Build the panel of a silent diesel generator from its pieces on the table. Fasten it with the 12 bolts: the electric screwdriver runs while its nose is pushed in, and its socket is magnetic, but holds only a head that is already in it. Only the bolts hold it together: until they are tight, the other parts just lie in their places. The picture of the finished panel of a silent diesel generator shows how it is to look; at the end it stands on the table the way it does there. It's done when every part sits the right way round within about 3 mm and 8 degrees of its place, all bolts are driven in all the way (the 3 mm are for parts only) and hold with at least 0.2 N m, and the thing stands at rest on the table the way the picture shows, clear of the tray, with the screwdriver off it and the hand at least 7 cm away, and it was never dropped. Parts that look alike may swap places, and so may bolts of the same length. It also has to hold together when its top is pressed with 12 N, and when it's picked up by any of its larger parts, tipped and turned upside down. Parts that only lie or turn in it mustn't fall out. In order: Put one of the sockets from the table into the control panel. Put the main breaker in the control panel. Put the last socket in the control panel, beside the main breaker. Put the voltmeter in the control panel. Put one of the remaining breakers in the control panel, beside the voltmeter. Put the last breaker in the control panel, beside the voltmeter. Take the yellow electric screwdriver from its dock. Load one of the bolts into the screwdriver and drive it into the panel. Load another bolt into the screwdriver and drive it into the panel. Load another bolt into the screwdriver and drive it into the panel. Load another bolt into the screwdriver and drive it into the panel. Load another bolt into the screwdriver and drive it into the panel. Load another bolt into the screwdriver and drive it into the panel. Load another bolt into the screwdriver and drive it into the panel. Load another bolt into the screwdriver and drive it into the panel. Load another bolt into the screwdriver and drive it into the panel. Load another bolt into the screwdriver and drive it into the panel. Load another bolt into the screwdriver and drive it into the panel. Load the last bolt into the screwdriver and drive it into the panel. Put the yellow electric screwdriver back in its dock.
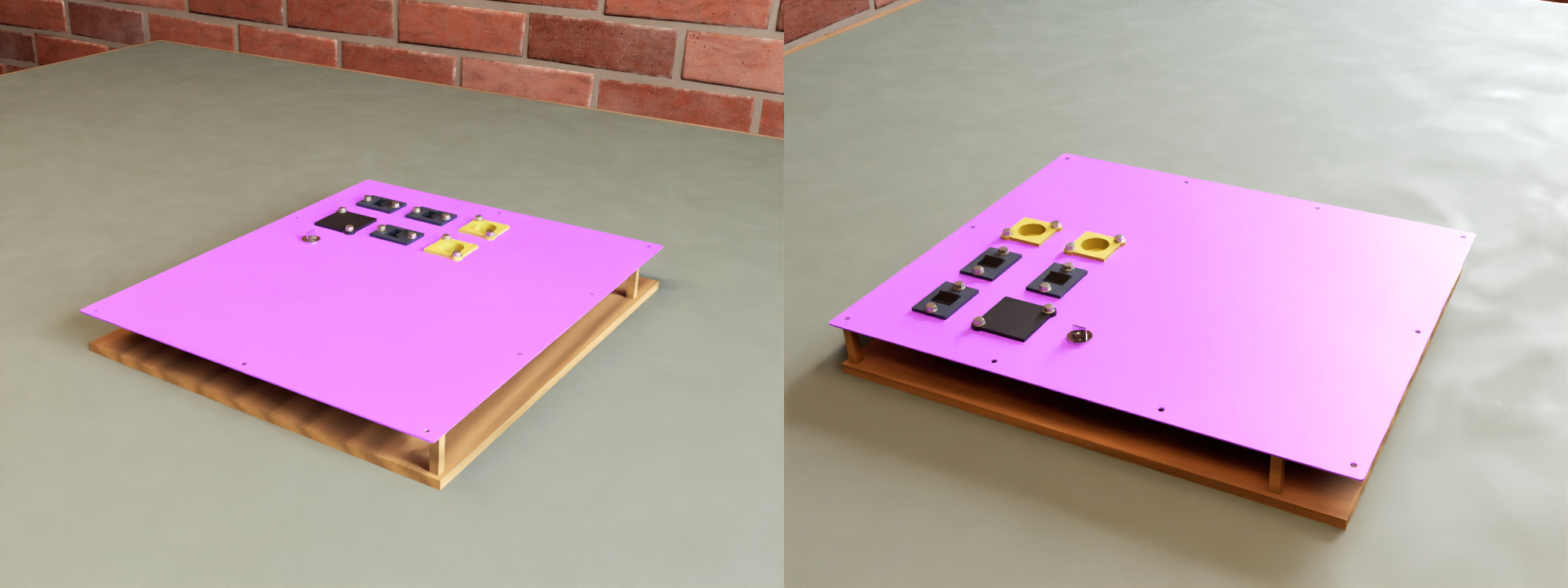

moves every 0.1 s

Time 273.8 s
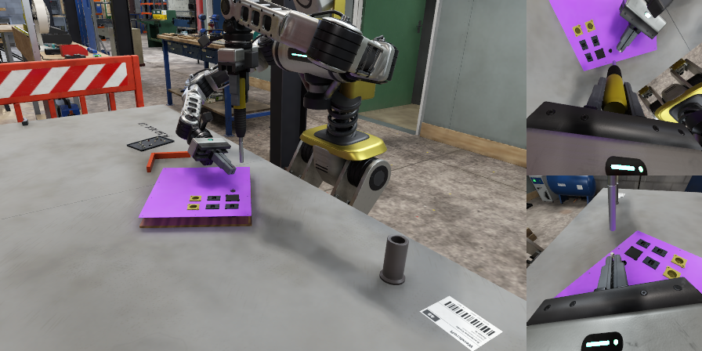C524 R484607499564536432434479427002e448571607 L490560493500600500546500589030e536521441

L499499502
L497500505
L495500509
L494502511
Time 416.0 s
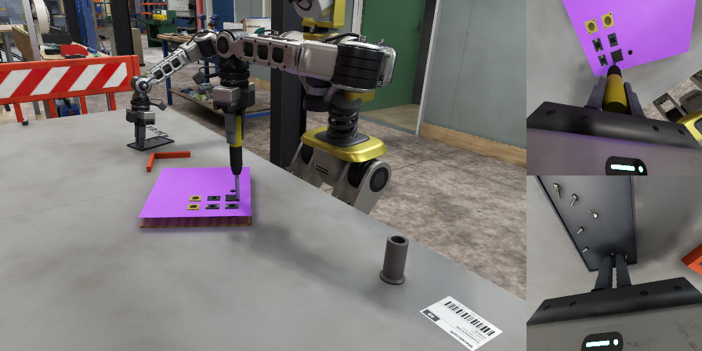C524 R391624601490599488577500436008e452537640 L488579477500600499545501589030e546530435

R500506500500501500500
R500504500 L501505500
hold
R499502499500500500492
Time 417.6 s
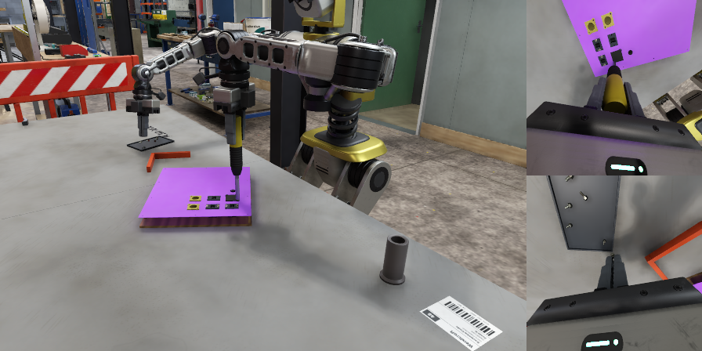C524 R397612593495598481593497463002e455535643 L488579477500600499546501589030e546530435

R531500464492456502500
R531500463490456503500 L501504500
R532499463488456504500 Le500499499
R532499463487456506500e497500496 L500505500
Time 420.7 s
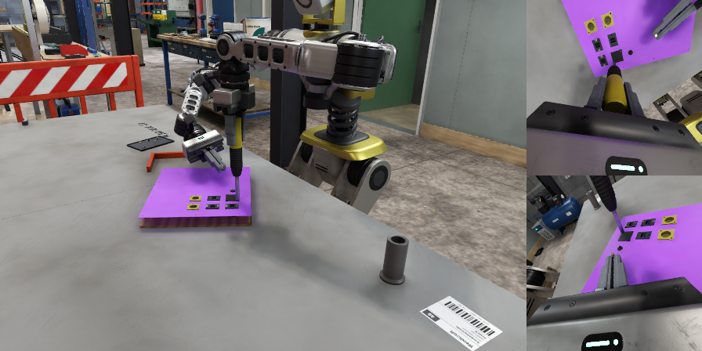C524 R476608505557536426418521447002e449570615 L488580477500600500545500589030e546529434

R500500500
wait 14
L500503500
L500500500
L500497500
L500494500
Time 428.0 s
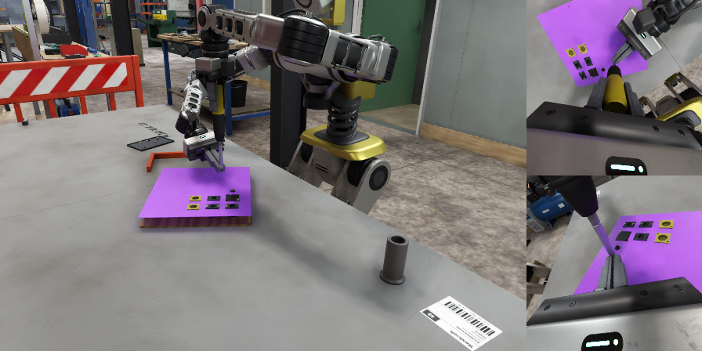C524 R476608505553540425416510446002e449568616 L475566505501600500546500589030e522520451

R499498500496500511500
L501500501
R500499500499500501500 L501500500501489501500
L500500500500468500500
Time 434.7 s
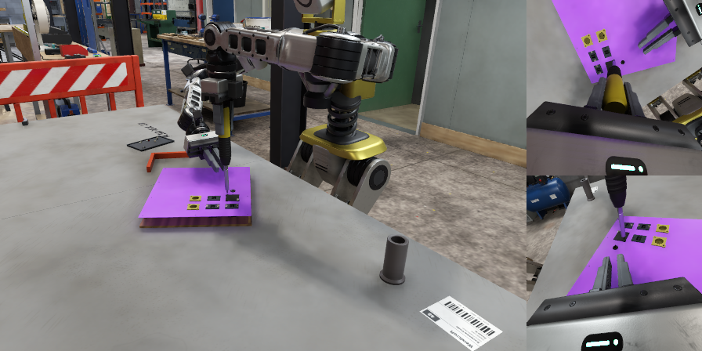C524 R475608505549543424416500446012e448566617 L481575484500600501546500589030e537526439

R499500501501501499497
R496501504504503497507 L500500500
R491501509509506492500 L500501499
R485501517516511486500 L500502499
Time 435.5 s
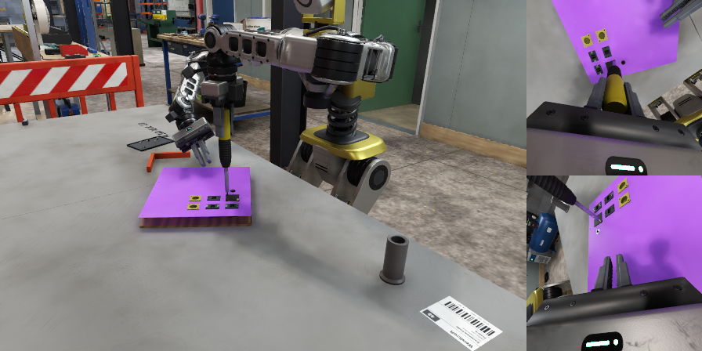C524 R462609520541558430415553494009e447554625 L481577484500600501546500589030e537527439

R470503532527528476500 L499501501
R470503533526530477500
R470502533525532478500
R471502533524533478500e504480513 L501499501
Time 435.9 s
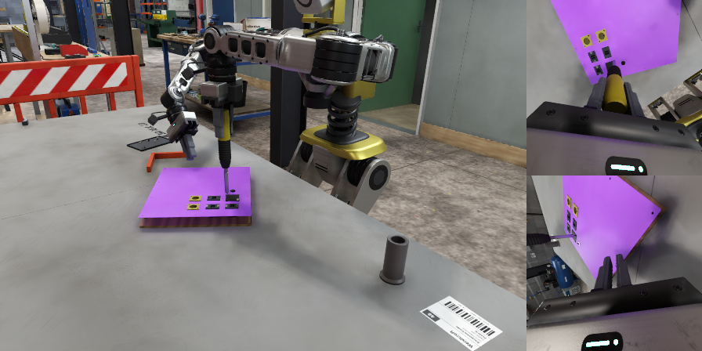C524 R451610532534569436442569543009e449546633 L480577484500600501546500589030e537527439

R471502532523534479500
R470501531523535480500 L500499499
R471501531522536481500
R471501530520537482500 L501499499
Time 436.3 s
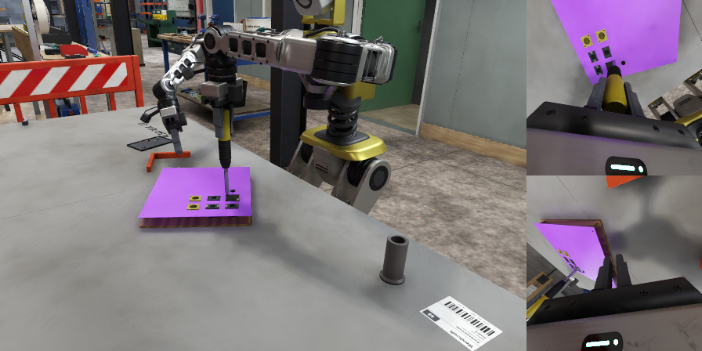C524 R437611548524581446502555584009e451539637 L481577484500600501546499589030e537528439

R470502531519538484500 L501499500
R469502531518540485500
R470502532517541486500 L499500500
R471503533516541487500 L499501500
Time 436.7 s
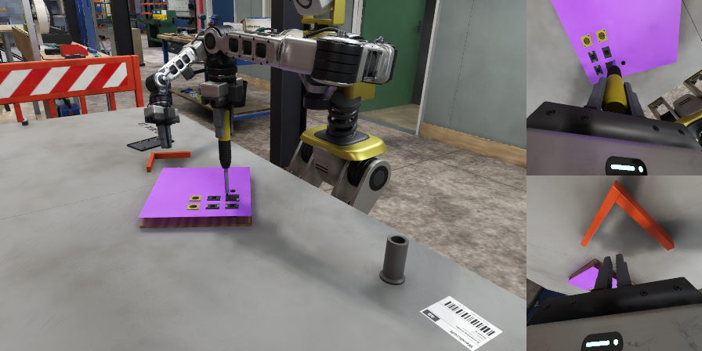C524 R424612561514589457560527575009e453537641 L481577484500600501546500589030e537528439

R470502533515542488500 L500501501
R470502532514543490500e502494502
R470502532513543491500
R470502532511544492500
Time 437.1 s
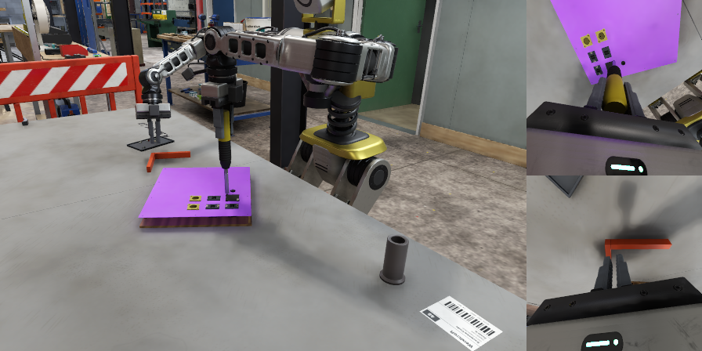C524 R412612575505595469596504527009e454535642 L481578484500600500546500589030e537527439

R470502533510545494500
R471501533509545496500 L500499500
R472501533508544497500
R474503531506541498500e498496497
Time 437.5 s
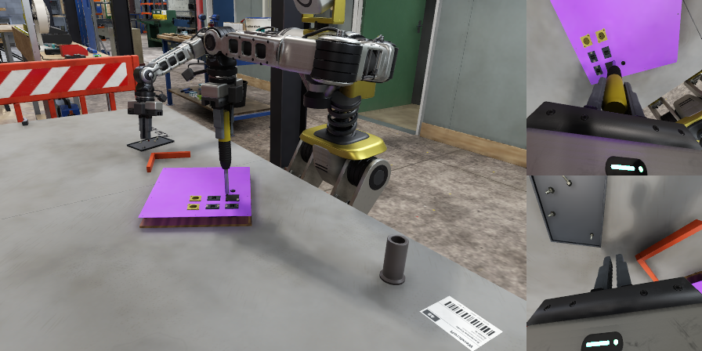C524 R399613589495598481593498463009e455535643 L481578484500600500546500589030e537527439

R477507525505535499500
R483511518503525500500
R490514511502516500500
R495512505
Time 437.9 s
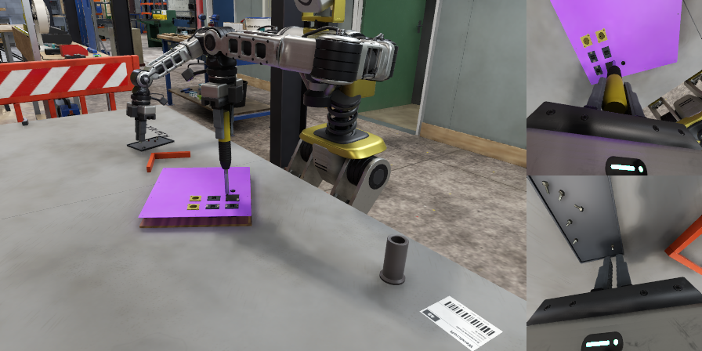C524 R393618596490599488576500435009e453534641 L481578484500600500546500589030e537527439

R499508500
hold
hold
R500500500
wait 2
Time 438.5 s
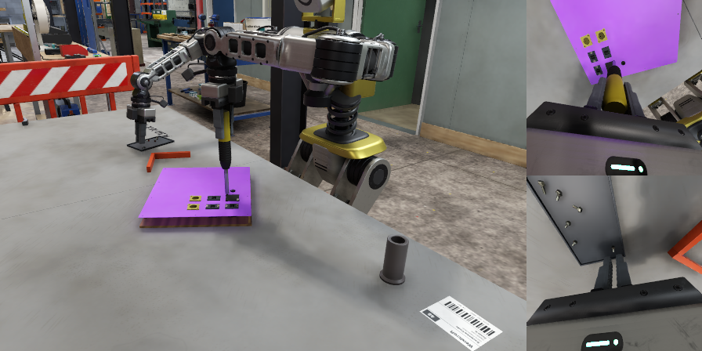C524 R393619596490599488576500435009e453535640 L481578484500600500546500589030e537527439

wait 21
R500500500501497501500 L500501500
R500500501501491502500 L500504500
R500499503502482503500 L500505500
R500499504504473504500 L499506501
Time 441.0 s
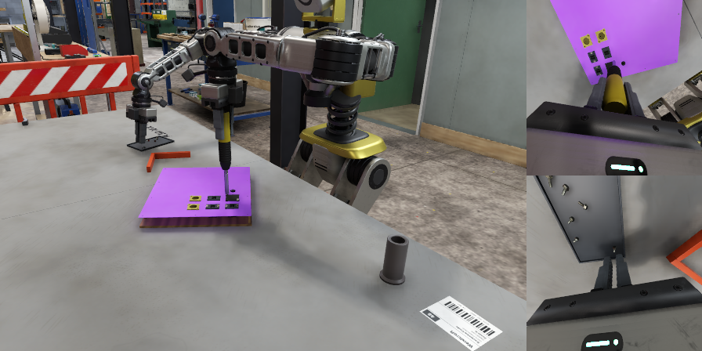C524 R393619597489599488584503446009e453535641 L481578484500600500546500589030e537527439

R499499505506465506500
R499499506507460507500 L500505500500500500500
R499499507508458507500 L500505500
R500499507508457506500
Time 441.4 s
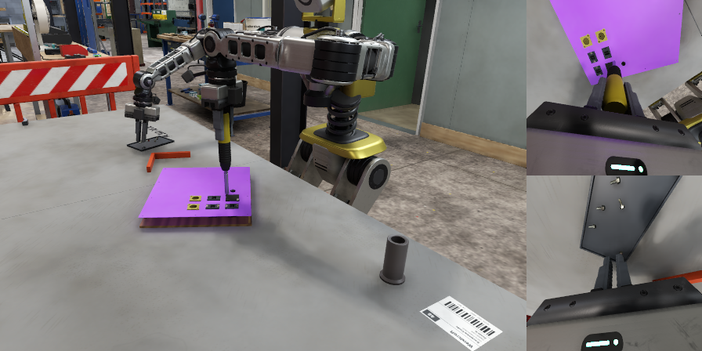C524 R393619599486599491599513491009e454535643 L480579484500600500546500589030e537527439

R500499507508457506500
R499498507509457506500
R499498506510457505500e502497502
R499498506510457505500 L500505500
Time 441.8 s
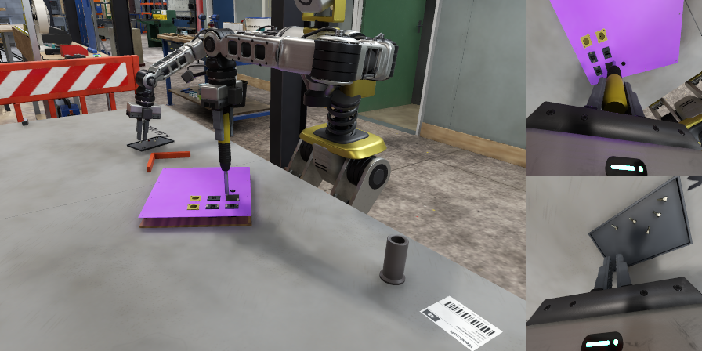C524 R393618602482598494578518560009e456535644 L480579484500600500546500589030e537527439

R498498506510457505500
R499498506510457505500
R499497505511457504500
R499497506511458504500
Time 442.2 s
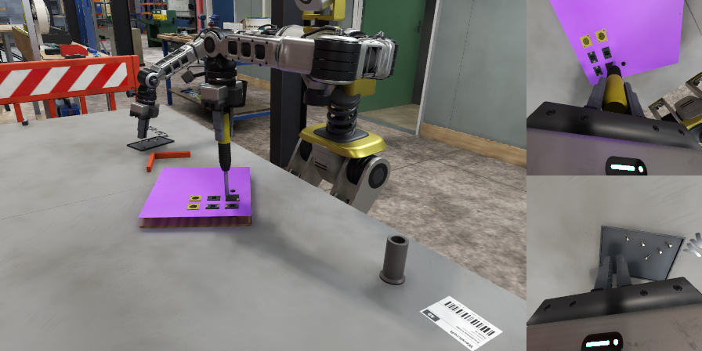C524 R392617605479598496526509596009e457535646 L480579484500600500545500589030e537527439

R499498507511458504500
R499499508512457503500
R499498507513457503500
R499498506513458503500 L500505500
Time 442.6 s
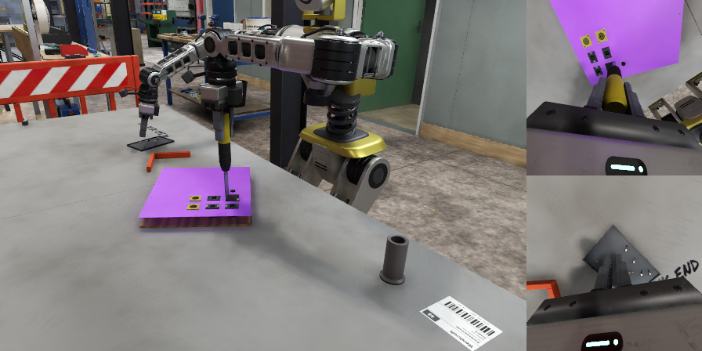C524 R392616607476597499472494596009e459535648 L480579484500600500545500589030e537527439

R500498506513458503500
R499499507513458502500
R499499507514458502500
R499498506514458502500
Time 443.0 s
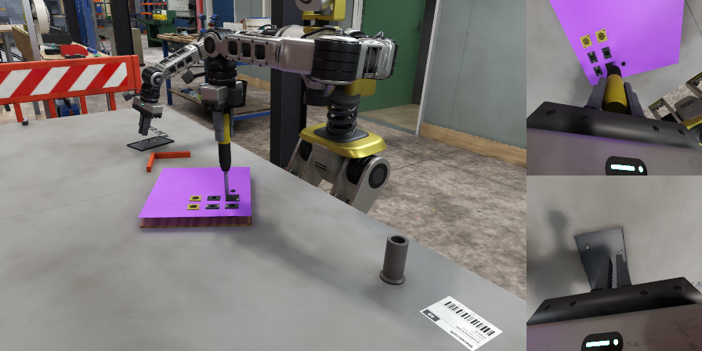C524 R392615610472596501423477559009e461535650 L480579484500600500545500589030e537527439

R499498506515458501500 L500505500
R499498506515459501500
R499498506515459501500
R499498506516459500500
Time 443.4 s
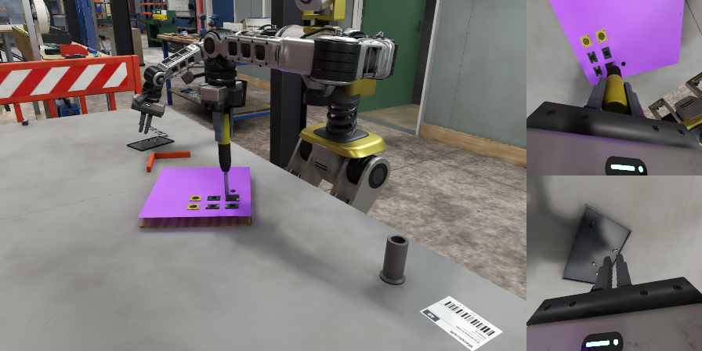C524 R392614613468595504405469490009e462536651 L480579484500600500545500589030e537527439

R499499506516459500500
R499499506516459500500 L500505500
R499498507517459500500
R499498506517459500500 L501505500
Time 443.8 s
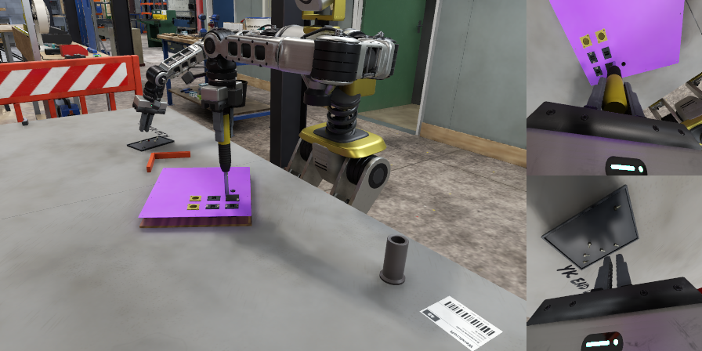C524 R391614616465594507425477438009e464536653 L480580484500600500545500589030e537527439

R499501506516462499500
R499504505515467499500
R500508504512476499500
R501512502507484499500
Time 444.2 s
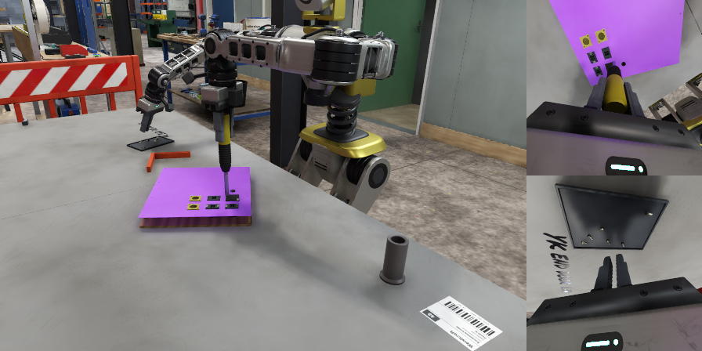C524 R391614618462592509466495406009e465536653 L480580484500600500545500589030e537527439

R500512501504492500500
R500509501
R500505500500500500500
hold
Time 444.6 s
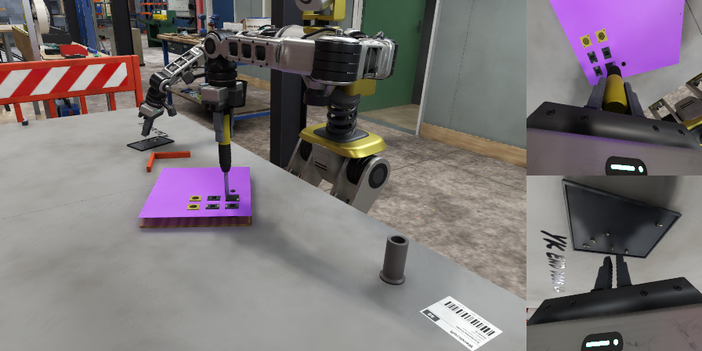C524 R391619619462592510476500403009e464536652 L480580484500600500545500589030e537527439

hold
R499500500
hold
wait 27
R500501500 L501502500
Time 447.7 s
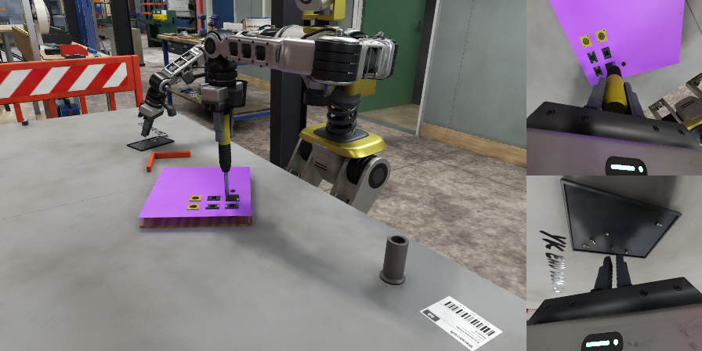C524 R391619619462592509476500403009e464536652 L480580484500600500545500589030e537527439

R500503500 L501499500
R501506500 L501495500
R501509500500501500500 L500493499
R501510500 L500490499
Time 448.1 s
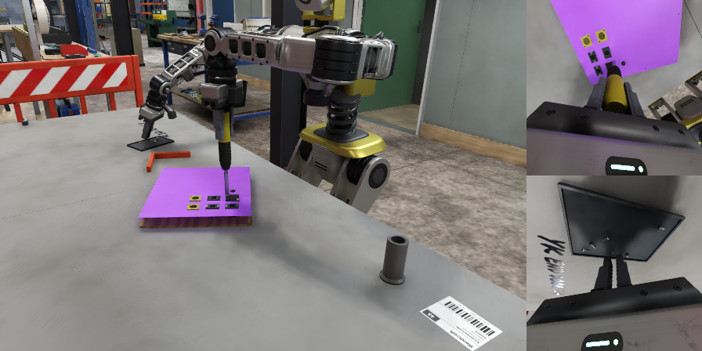C524 R391622619462592510475500403009e463537652 L481577483500600500545500589030e537527439

R501509500 L500489500
R500507500 L500491501
R500504501 L500490500
R500502500 L500490500
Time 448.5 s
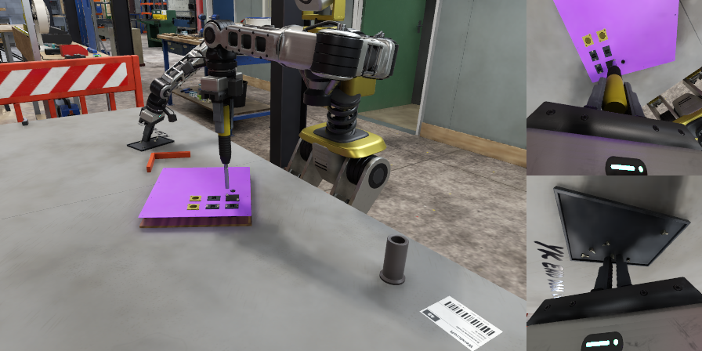C524 R391624619462592510475500403009e462537651 L481573484500600500545500589030e537525439

R500501500 L499491500
L499494501
hold
hold
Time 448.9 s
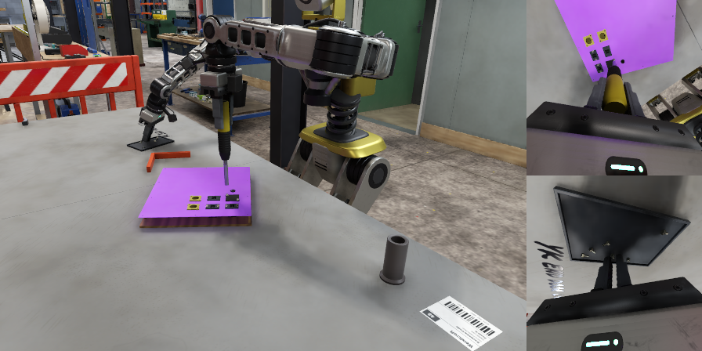C524 R391624619462592510475500403009e462537651 L480572484500600500545500589030e537524439

R500501500500500500491
hold
hold
hold
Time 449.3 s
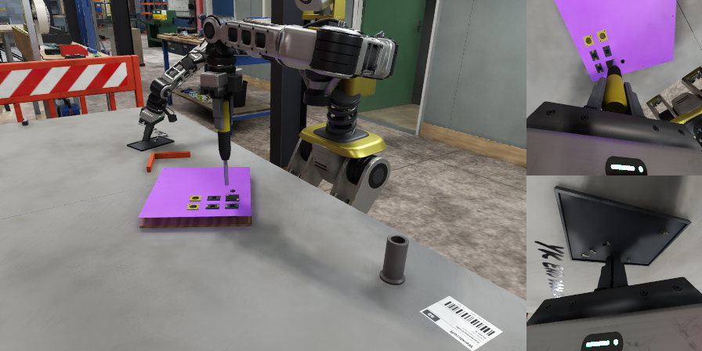C524 R391624619462592510475500403002e462537651 L480572484500600500546500589030e537524439

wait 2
R500500499
R500496499
R500489499
R502480498499500499500
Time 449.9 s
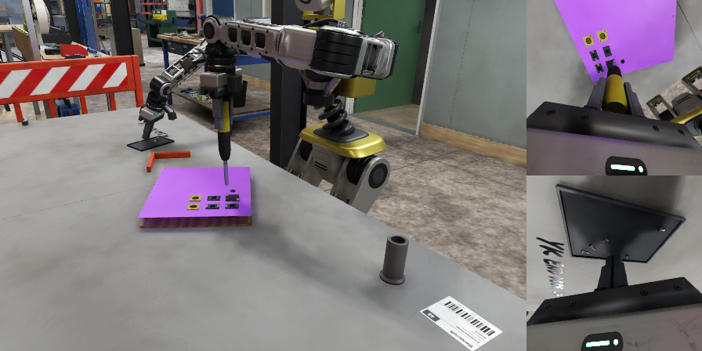C524 R392621618462592510475500403002e463537652 L480572484500600500546500589030e537524439

R505475493498501498500
R511476483496501496500
R518482472494502494500
R525491461491502492500
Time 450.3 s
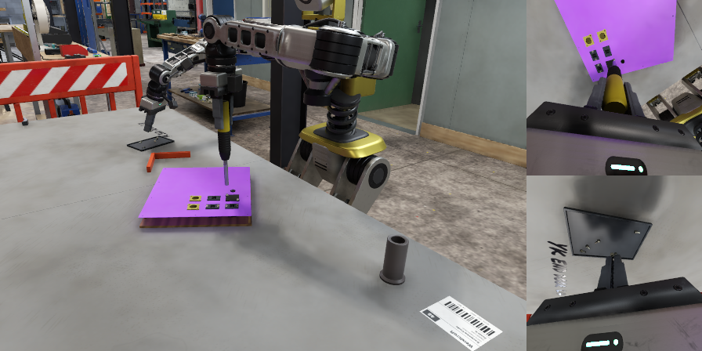C524 R397612610468595504473495404002e465536654 L480572484500600500546500589030e537524439

R530498454489502490500
R532501451489502488500
R532501449489503488500
R532501448489503488500
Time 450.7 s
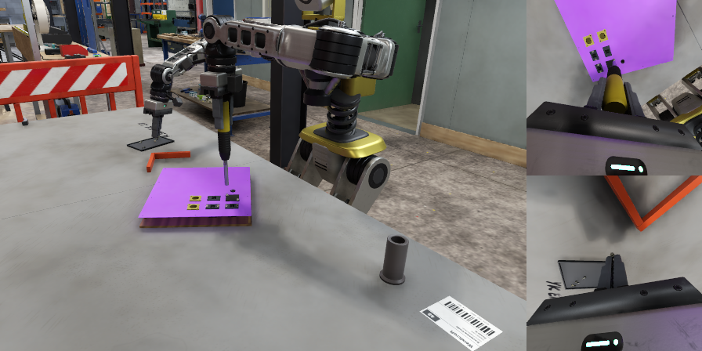C524 R410612588484598489468484407002e461536650 L480572484500600500546500589030e537524439

R532500449489503488500e486499486
R531500450489503488500
R531499450489503488500
R533500452490502488500
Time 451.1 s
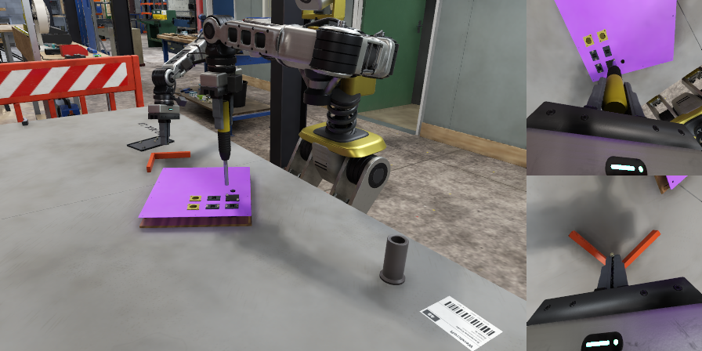C524 R424612567500597474460476411002e455537643 L480572484500600500546500589030e537524439

R533500453490502487500e486502481
R533499452490503487500
R532497451490503487500
R533497451491502487500
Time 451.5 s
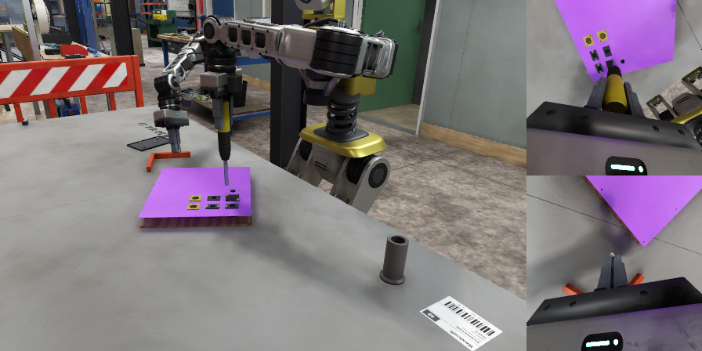C524 R438612546517590461452473417002e449538635 L480572484500600500546500589030e537524439

R532497451491502487500
R532498451491502486500e487509471
R532498451491502486500
R531496452492502486500
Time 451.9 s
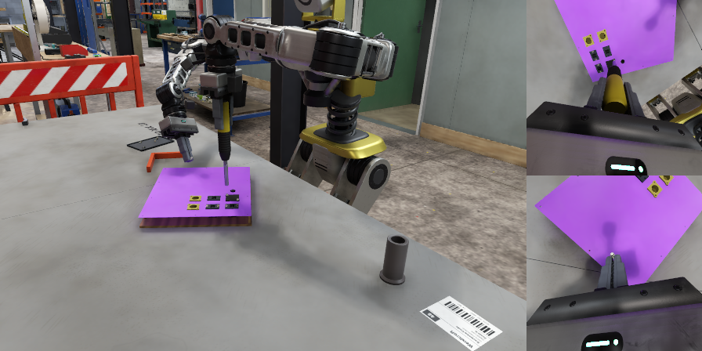C524 R451610525533580449444473422002e444543622 L480572484500600500545500589030e537524439

R532495452492502486500
R531496452492502486500
R529497453492501487500
R526497458493501488500
